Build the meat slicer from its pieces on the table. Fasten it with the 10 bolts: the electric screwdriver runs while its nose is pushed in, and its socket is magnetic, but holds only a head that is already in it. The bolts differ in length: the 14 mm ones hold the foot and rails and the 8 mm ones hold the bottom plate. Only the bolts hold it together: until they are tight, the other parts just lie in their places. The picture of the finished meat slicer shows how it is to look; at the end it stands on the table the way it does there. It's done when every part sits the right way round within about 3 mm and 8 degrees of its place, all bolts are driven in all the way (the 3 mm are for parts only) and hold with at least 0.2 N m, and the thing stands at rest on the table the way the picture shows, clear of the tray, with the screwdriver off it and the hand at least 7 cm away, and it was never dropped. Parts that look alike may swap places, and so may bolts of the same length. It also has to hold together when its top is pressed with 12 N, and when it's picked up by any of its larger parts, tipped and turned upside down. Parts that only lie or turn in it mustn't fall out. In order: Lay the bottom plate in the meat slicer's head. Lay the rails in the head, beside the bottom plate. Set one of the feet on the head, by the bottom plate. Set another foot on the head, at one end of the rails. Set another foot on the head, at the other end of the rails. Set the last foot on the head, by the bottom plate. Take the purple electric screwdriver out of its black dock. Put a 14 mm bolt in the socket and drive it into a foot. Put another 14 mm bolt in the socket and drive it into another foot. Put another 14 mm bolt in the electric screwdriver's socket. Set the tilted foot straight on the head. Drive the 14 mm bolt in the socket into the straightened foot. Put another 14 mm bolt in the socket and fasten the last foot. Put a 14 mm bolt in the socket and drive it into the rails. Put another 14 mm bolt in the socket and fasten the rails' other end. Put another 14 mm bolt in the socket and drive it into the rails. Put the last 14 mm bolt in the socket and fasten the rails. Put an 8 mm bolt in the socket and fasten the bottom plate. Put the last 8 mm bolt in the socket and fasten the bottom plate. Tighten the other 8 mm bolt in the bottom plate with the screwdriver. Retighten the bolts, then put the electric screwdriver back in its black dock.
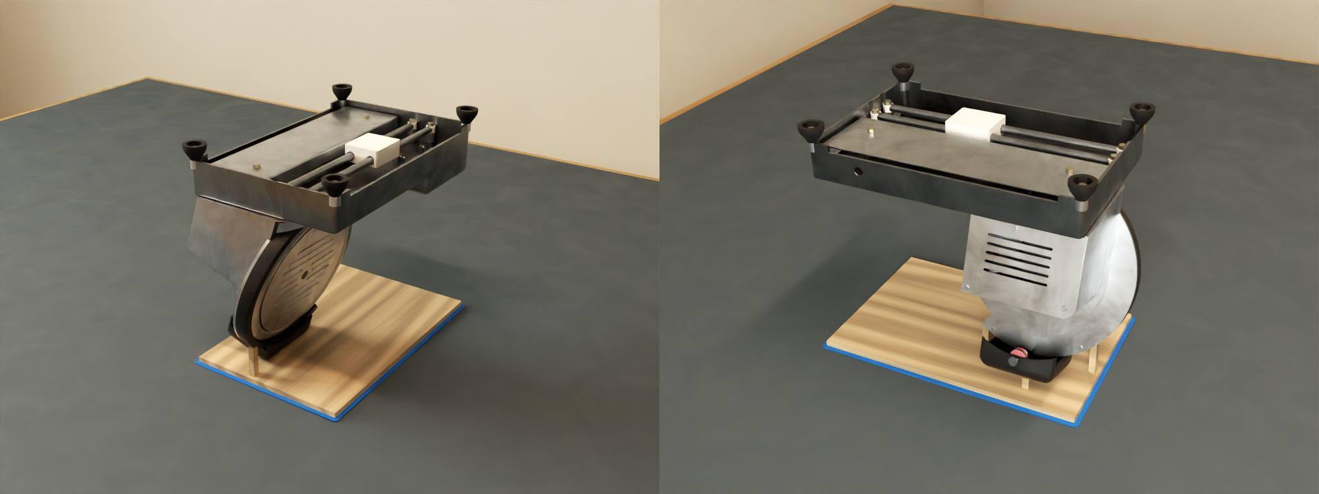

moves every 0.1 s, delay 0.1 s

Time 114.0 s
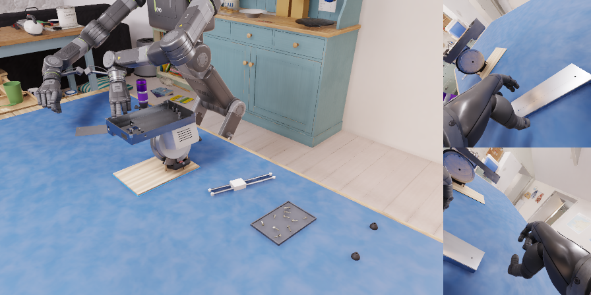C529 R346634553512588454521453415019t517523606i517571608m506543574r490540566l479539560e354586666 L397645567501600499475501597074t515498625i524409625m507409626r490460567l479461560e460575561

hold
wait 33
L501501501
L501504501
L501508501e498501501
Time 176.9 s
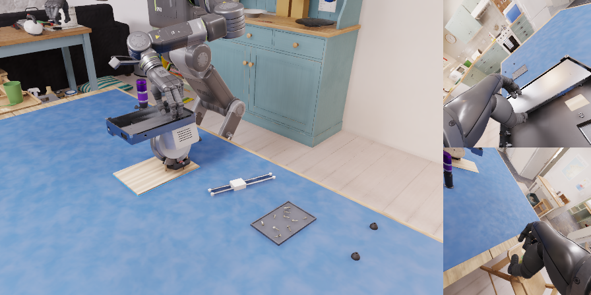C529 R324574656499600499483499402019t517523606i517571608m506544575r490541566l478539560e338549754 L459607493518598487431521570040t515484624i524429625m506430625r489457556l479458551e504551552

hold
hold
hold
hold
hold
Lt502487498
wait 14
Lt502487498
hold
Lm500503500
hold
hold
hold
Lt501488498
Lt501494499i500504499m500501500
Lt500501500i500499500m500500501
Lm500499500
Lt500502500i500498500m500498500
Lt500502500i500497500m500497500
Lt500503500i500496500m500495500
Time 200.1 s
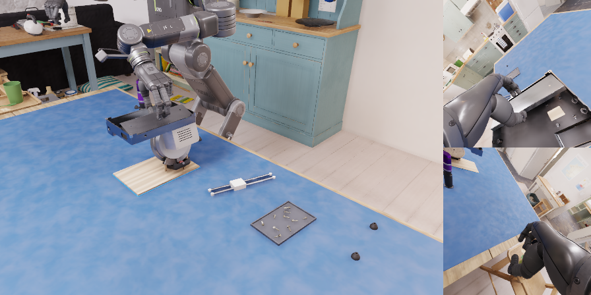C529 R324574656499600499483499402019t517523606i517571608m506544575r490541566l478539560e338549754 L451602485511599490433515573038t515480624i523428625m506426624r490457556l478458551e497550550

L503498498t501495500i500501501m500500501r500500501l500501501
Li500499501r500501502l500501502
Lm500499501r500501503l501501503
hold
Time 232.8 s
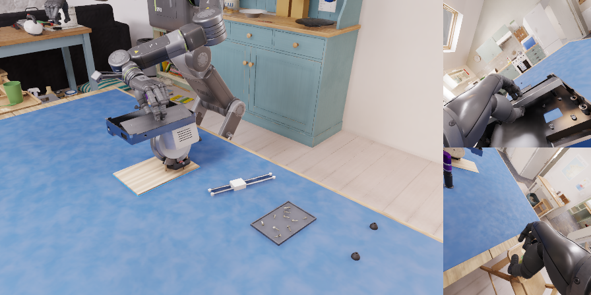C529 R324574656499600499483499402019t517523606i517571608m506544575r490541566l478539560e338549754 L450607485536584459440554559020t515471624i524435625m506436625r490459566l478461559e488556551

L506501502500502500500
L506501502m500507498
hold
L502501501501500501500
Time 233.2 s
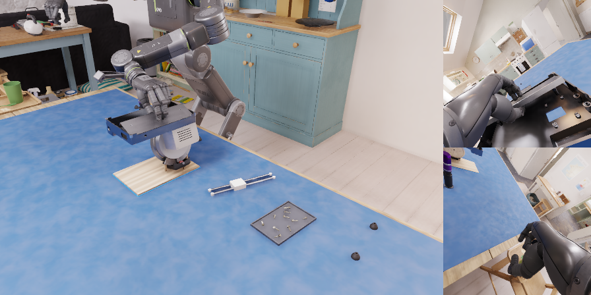C529 R324574656500600499483499402019t517523606i517571608m506544575r490541566l478539560e338550754 L452607486535584458442554561020t515471624i524435625m506437624r490459566l478461559e490555551

Lt500499500m499505499
hold
Lm499505499
Lm499505499
Lm499504499
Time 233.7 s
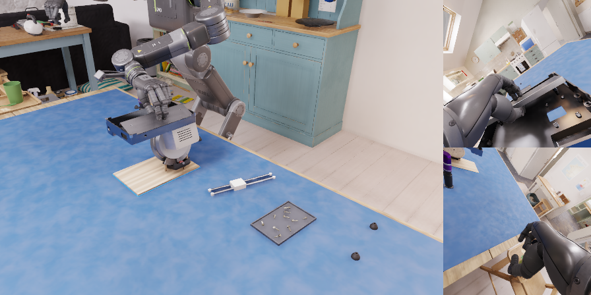C529 R324574656499600499483499402019t517523606i517571608m506544575r490541566l478539560e338550754 L452607486535584459442554561020t515472625i524435625m506437625r490459566l478461559e490555551

hold
Lt500498499m500504499
hold
hold
Lm500503499
hold
hold
Lt500499500
Lm500503500
Lt500499501
Lm500502500
hold
hold
hold
Lt499498499
Lm500502499
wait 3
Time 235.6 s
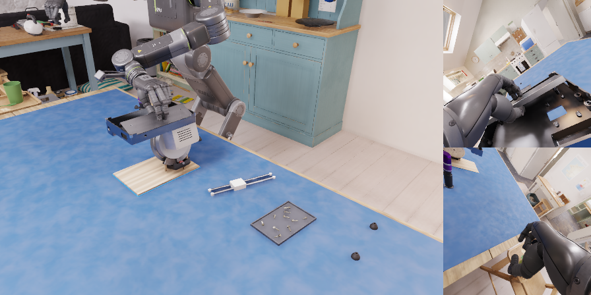C529 R324574656499600499483499402019t517523606i517571608m506544575r490541566l478539560e338550754 L452607486535584459442554561020t515470624i524435625m506435625r490459566l478461559e490555551

hold
hold
hold
hold
Lt500499500
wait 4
Lt500499499m499502500
hold
hold
hold
Lt500500501
Lm500503500
hold
Lm501503500
hold
Lt500499499
Lm500503499
hold
hold
hold
Lm499503499
hold
hold
Lm500503498
hold
hold
Lt500500501
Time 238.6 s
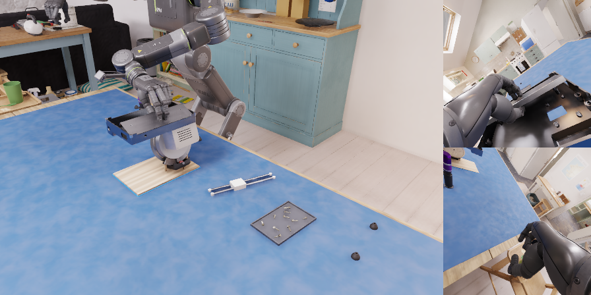C529 R324574656499600499483499402019t517523606i517571608m506544575r490541566l478539560e338550754 L452607486535584459442554561020t515471624i524435625m506435625r490459566l478461559e491555551

hold
Li500501500
Lm500503499
hold
Lm500504500
Lt500498499
hold
hold
hold
hold
Lt500499500
hold
Lm499504499
hold
hold
hold
Lm500504498
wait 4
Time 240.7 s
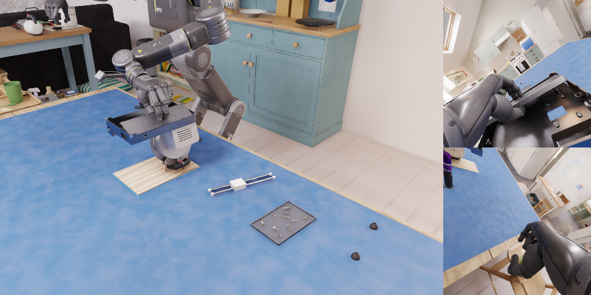C529 R324574656499600499483499402019t517523606i517571608m506544575r490541566l478539560e338550754 L452607486535584459442554561020t515471624i524436625m506435625r490459566l478461559e491555551

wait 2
L502500501500499500500
L503500501500498500500t500498499
L504500502m500504499
L505500502500498501500
Lt500499500
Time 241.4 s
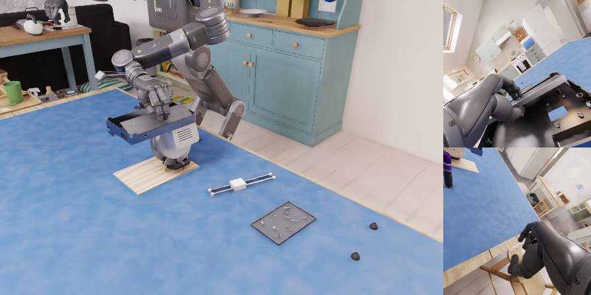C529 R324574656500600499483499402019t517523606i517571608m506544575r490541566l478539560e338550754 L453607486536584460441554560019t515470624i524436625m506436625r490459566l478461559e490555551

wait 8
Lm499504500
hold
hold
Lt500498500
hold
hold
Lt499498500m500503498
hold
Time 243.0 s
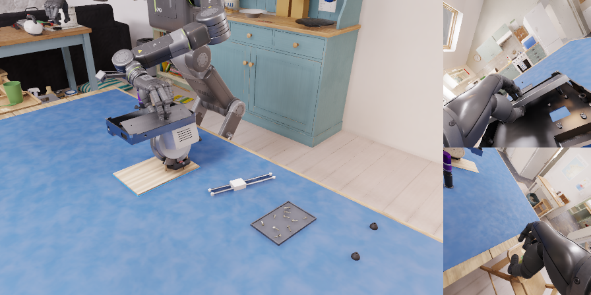C529 R324574656500600499483499402019t517523606i517571608m506544575r490541566l478539560e338550754 L453607487536584460440554559020t515471624i524436625m506436626r490459566l478461559e491555551

hold
L502500500500500500500
Lm500504499
hold
hold
Lt500498500
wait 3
L501500500t500498499
hold
hold
Li500499500
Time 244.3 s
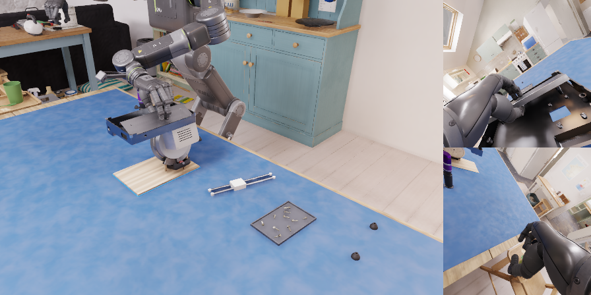C529 R324574656499600499483499402019t517523606i517571608m506544575r490541566l478539560e338550754 L453607487536584460440554559020t515470624i524435625m506436625r490459566l478461559e491555551

Lt501499500
hold
Li500501500
Li500501500
hold
hold
Lt500498499
hold
Lt499499499
Lt499499500
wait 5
Lm499504500
hold
hold
hold
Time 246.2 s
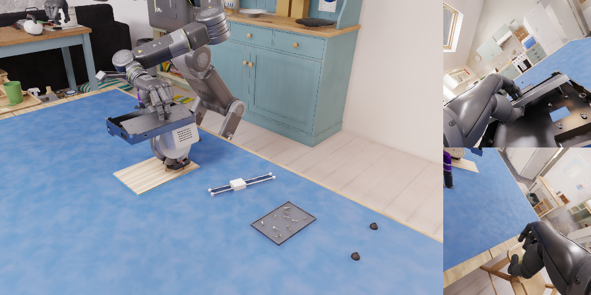C529 R324574656499600499483499402019t517523606i517571608m506544575r490541566l478539560e338550754 L453607487536584460440554559020t515471624i524436625m506436626r490459566l478461559e491555551

Lt500499500
Lm500504498
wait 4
Lt501498500
hold
hold
Lt500498500
hold
hold
Lm500504499
hold
hold
Lm500504498
Lt500498499
hold
hold
Lm500504499
hold
Lt499499500
hold
hold
hold
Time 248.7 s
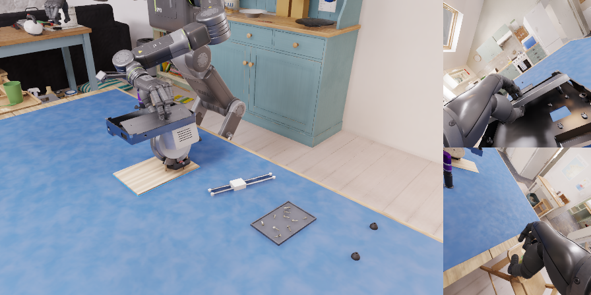C529 R324574656499600499483499402019t517523606i517571608m506544575r490541566l478539560e338550754 L453607487536584460440554559020t515471624i524436625m507436625r490459566l478461559e491555551

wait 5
L502499500
L503499500500499500500t500498500i499500500
L505500499
L506500499500498501500m499503500
Li501500500
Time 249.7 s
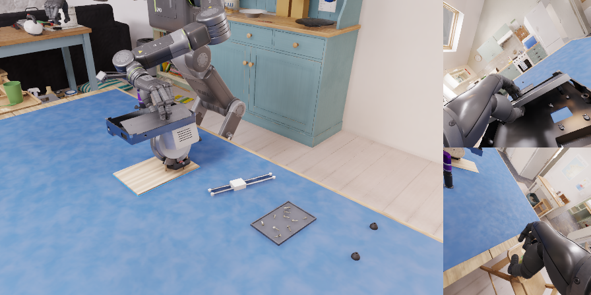C529 R324574656500600499483499402019t517523606i517571608m506544575r490541566l478539560e338550754 L454607486537584460440554559019t515471625i523436625m507437625r490459566l478461559e491555551

Li501500500
hold
Lm500501500
hold
Lt500499499
Lm500501499
hold
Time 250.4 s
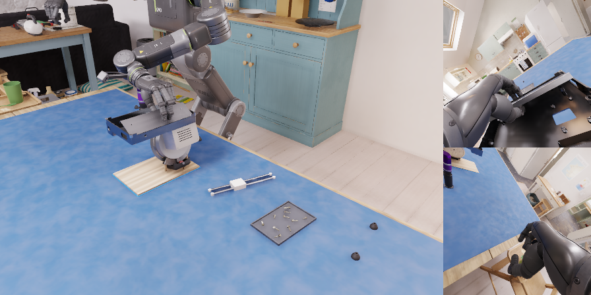C529 R324574656499600499483499402019t517523606i517571608m506544575r490541566l478539560e338550754 L455607486537584461439554558018t515470624i524436625m506437625r490459566l478461559e491555551

Lm500500499
Lt500500501
Lm501500500
hold
hold
